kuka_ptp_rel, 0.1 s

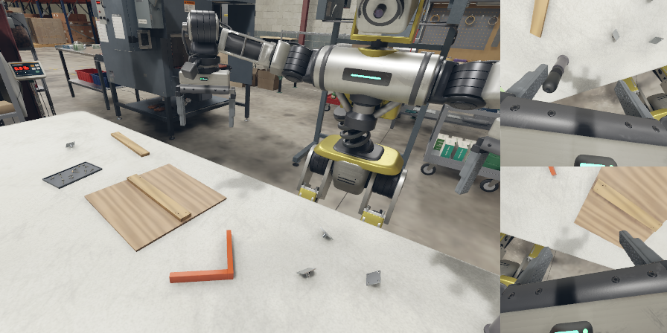R joints 119 63 -107 110 105 -95 10, 400 -291 262, 0 0 -100, 58 -82 0, 110. L joints 119 64 -107 110 105 -95 10, 400 290 262, 0 -1 -100, -58 -82 0, 110. Torso joints 380. Base. Camera 861 148 481, -73 -48 -48, -57 82 4

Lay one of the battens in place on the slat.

R: PTP_REL {A1 -0.02, A2 -0.02, A3 -0.01, A4 -0.05, A5 0.00, A6 0.01, A7 -0.04}
L: PTP_REL {A1 -0.60, A2 -0.30, A3 -0.13, A4 -0.87, A5 -0.42, A6 0.42, A7 -0.63}
L: GRIP(106.0)
